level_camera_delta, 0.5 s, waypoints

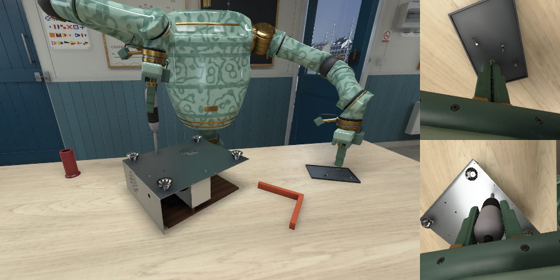R -175 109 573, -18 98 -3, -16 0 99, 31. L 435 310 599, 0 100 0, 70 0 72, 2. Base. Camera 364, 0 35 94, 100 1 0

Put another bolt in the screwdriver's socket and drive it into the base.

R500499500500500500490 L500500500500500500498
